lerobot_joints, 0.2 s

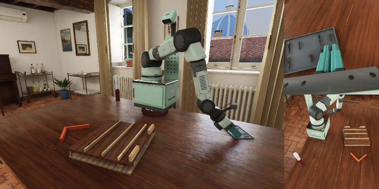R joints -58 69 13 103 123 34 1, 82 527 21, -35 66 -66, 88 47 0, 6. Camera 928 534 406, -80 -55 -24, -57 82 -1
{"j1.pos": -58.0, "j2.pos": 68.8, "j3.pos": 12.9, "j4.pos": 103.4, "j5.pos": 123.3, "j6.pos": 33.5, "j7.pos": 0.7, "grip.pos": 7}

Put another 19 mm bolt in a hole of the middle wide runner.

{"j1.pos": -58.0, "j2.pos": 68.6, "j3.pos": 13.0, "j4.pos": 103.5, "j5.pos": 123.1, "j6.pos": 33.0, "j7.pos": 1.1, "grip.pos": 0}
